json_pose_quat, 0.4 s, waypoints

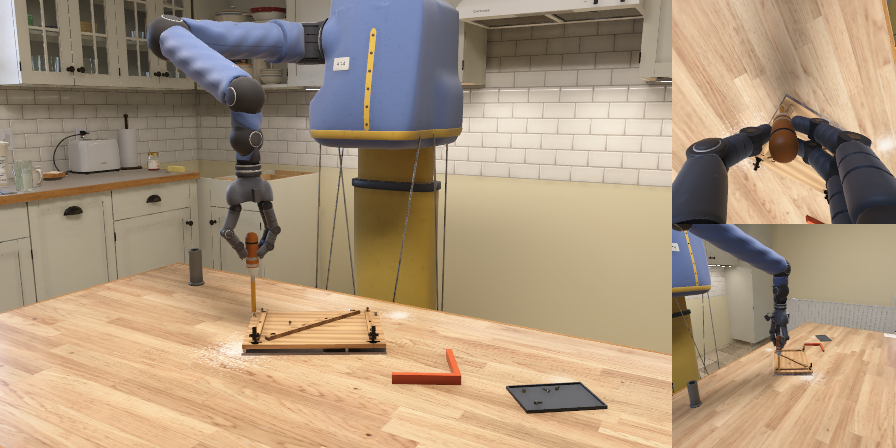R 755 67 190, -3 0 -100, -87 49 3, 19, tips 0 -25 175, 15 18 177, -15 14 176. Base. Camera 1844 991 523, -83 -52 -19, -53 85 0
{"arm": {"position": [0.755, 0.067, 0.190], "rotation": [0.014, 0.504, -0.863, -0.010], "gripper": 0.019, "thumb": [0.000, -0.025, 0.175], "index": [0.015, 0.018, 0.177], "middle": [-0.015, 0.014, 0.176]}, "base": [0.000, 0.000, 0.000]}

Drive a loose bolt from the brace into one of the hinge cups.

{"arm": {"position": [0.754, 0.067, 0.186], "gripper": 0.004, "thumb": [0.000, -0.005, 0.167], "index": [0.015, -0.002, 0.168], "middle": [-0.015, 0.002, 0.171]}}
